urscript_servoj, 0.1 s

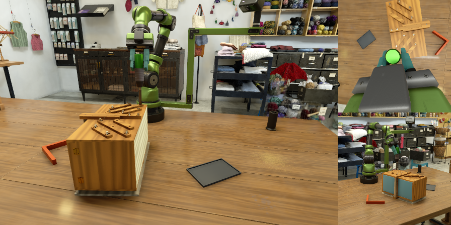R joints 32 -30 28 122 11 62 -41, 324 71 318, 56 12 -82, 20 -98 0, 35. Camera 1021 324 400, -93 -19 -33, -21 98 1
servoj([0.5504, -0.5178, 0.4942, 2.1267, 0.1871, 1.0783, -0.7188])
rq_move(159)

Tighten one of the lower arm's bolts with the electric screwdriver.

servoj([0.5509, -0.5138, 0.4940, 2.1209, 0.1817, 1.0870, -0.7182])
rq_move(186)
